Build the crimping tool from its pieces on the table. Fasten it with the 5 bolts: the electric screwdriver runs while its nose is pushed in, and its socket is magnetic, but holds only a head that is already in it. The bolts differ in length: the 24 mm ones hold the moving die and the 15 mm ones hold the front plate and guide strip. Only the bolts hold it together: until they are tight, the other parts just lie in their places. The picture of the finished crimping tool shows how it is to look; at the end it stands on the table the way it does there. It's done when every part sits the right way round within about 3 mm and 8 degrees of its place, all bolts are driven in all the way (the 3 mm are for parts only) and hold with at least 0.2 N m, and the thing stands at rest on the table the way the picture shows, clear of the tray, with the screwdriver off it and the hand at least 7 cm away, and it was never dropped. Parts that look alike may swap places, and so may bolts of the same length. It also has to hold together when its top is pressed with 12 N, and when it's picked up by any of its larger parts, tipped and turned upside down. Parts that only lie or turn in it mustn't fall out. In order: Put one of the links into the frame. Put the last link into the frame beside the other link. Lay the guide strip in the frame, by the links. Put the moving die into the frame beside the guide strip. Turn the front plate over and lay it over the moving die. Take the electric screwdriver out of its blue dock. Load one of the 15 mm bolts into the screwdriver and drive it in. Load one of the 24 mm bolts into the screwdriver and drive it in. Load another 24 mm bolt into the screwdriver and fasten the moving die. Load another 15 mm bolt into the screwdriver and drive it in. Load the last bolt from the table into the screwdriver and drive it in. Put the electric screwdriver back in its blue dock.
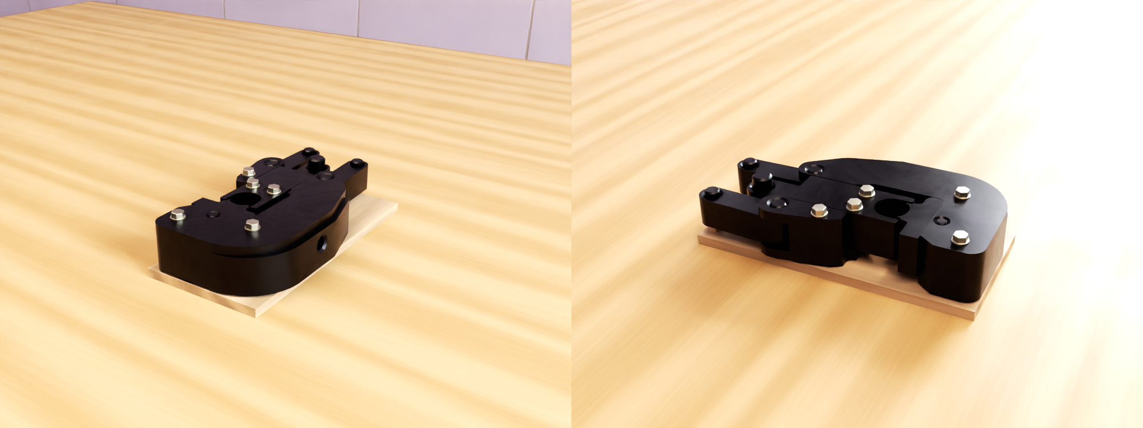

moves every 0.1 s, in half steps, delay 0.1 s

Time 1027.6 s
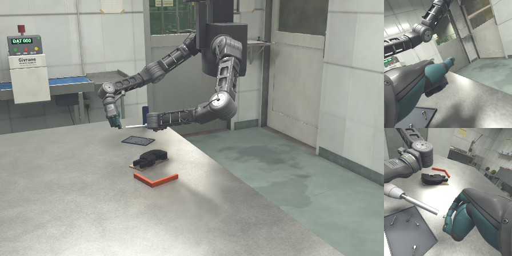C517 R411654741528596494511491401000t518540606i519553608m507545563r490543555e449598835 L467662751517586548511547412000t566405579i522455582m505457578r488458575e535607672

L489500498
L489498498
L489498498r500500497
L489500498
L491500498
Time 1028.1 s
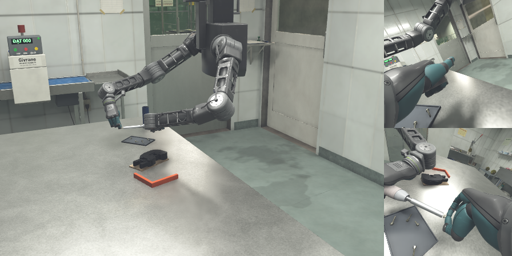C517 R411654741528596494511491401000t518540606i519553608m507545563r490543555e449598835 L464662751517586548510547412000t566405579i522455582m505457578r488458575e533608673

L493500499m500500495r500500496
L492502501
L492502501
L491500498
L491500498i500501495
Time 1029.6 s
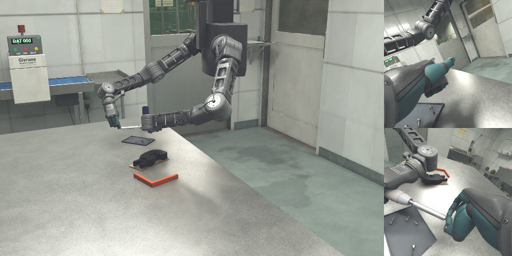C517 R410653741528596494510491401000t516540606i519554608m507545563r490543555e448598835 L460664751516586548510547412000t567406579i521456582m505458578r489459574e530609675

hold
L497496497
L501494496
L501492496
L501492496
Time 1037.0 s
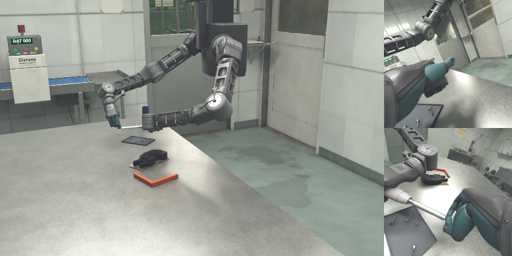C517 R411653741528596494510491401000t518540606i519553608m507545563r490543555e448598835 L462663751517586548510547412000t567406579i521456582m505458578r489459574e531609674

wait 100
Rt504511494
hold
hold
Li500501495
hold
hold
hold
hold
hold
hold
hold
hold
hold
hold
hold
hold
hold
hold
hold
hold
hold
hold
hold
hold
hold
hold
hold
L495496496
hold
L495496496
L495494496
hold
L495494496
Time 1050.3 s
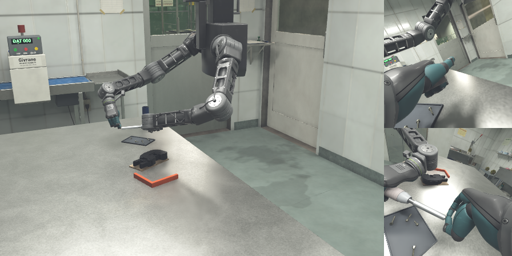C517 R411653741528596494510490401000t518540606i519553608m507545563r490543555e448598835 L462662751517586548510547412000t567406579i521456582m505458578r489459574e531609674

L495494496
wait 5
Ri503488490
hold
hold
hold
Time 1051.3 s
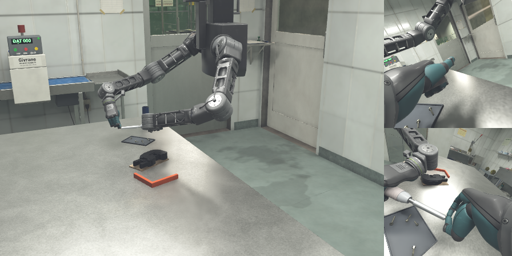C517 R411653741528596494510490401000t518540606i519553607m507545563r490543555e448598835 L462662751518586548510547412000t567406579i521456582m505458578r489459574e531608674

hold
hold
Rt504511495
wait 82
R503502500500500497500
R503502500499502492500
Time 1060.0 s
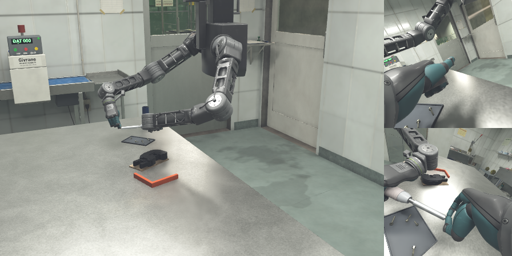C517 R411653741528596494510490401000t518540606i519553608m507545563r490543555e448598835 L462662751518586548510547412000t567406579i521456582m505458578r489459574e531608674

R503502500501504487500 L496496499
R502502501503504487500 L494496500
R502502501503504487500 L496498499
R503502500501504487500
R503502500501504487500 L497500497
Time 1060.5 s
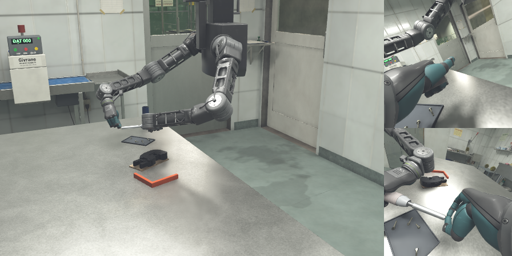C517 R411653741539592494506491401000t519540607i519553607m507545563r490543555e449596831 L462662751517586548510547412000t567406579i521456582m505458577r489459574e531609674

R502502501501504487500t502512493i503489492 L496500499
R500502500503504487500
R501502498503504487500
R501500498501504487500t500511493i502491495e499482480 Lm500500495r500500496
R500500500500500500500e500500500 L500498500
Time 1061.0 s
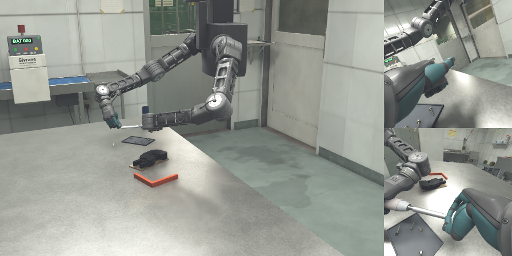C517 R411653741548588493501492400000t519542605i519551605m507545563r490543555e449594826 L461662751516586548510547412000t567406579i521456582m505458577r489460573e531609674

Li501501495
Ri502490495
hold
Rt501511493 Lr500500496
Li500500495
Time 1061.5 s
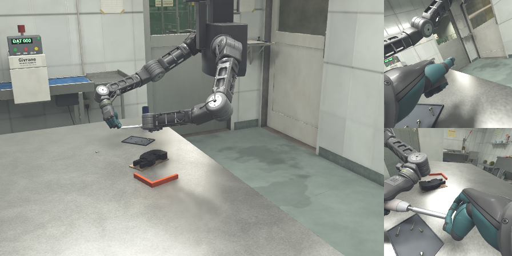C517 R411653741548588493501492400000t519542605i519551606m507545563r490543555e449594826 L461662751517586548510547412000t567405579i522457581m505459577r489460573e531609674

Rt501512493i502490494
hold
hold
hold
Ri502489494
hold
hold
hold
Rt501513492
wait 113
Rt502515490i503487491 L503498500
R502502501502502501500t502516489i503486490 L513498501
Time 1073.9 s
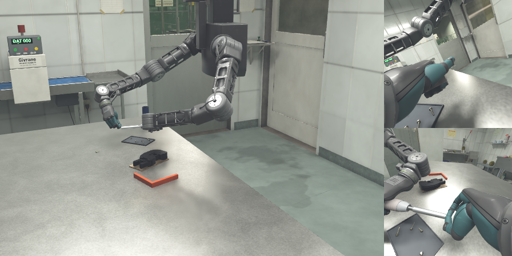C517 R411653741548588493501492400000t519542606i519551607m507545563r490543555e449594826 L461662751517586548510547412000t567405579i522457581m505459577r489460573e532609674

R503504505502506501500t501513492i502489493m500501499r500501499 L528498501
R502504510502508501500t501515490i503487491r500501500 L548498502
R501504511500508503500t501514491i502488492m500500501r500500501 L546484508504498495500
R502506510502510504500t500507495i501494496m499499505r500498505 L527462518512494486500
R501508511503512503500t499498499i499503500m499497508r500498506 L502442525518490479500
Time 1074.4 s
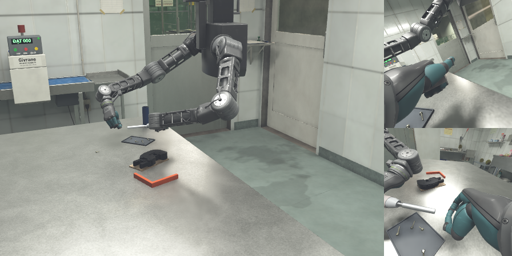C517 R411654743546588492496493400000t519542606i520551607m507546562r490544555e449598832 L470661752518585549512547413000t567405579i522457581m505459577r489461573e538607671

R501508514503512503500t499495500i499505501m500499507r500497508 L481432528522488474500
R501508514503514503500i499505501r500498507 L472428526524488473500
R501506514503514503500m500500502 L472426520524490473500e483502504
R502506515502514504500t500498500i500502500m500500502r500500502 L477426514524492473500
R502508515502514504500m500500502 L479430508524492473500
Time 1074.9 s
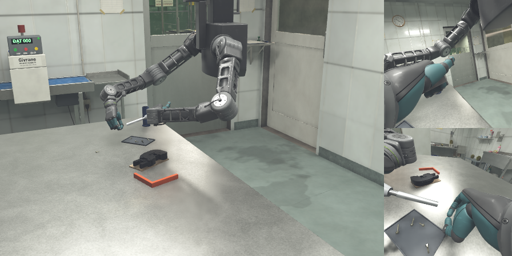C517 R412656746542590489484496401000t518538606i519556608m507544571r490540566e450603843 L467642759531568567533558426000t567405579i522457581m505459577r489461573e536608672

R502510515505514504500t500498500i500502500m500500502 L480434504524492473500
R504508514505514504500m500500502 L480436499525494474500
R505508515503514503500 L481436494525496474500e493502502
R504508517503514503500 L485438492525498474500
R505508515503514503500 L488440487525498474500e508514512
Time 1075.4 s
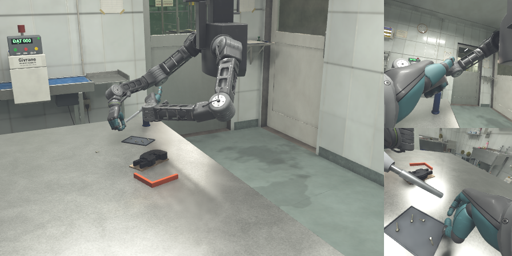C517 R412659750537592487471498404000t518536606i519559608m507543574r490540566e452606852 L462623761541541582553562442000t566405579i522457581m505459577r489461572e534609673

R505510515502514504500 L487442481527498473500e515528526
R505510515503514505500 L489444477527500473500e515534532
R507510514505514504500 L488446474525502474500m501500495e514534533
R504508511503514503500 L489450470527502476500e514534536
R504508511503514503500 L492454467527504476500r500500496e517534539
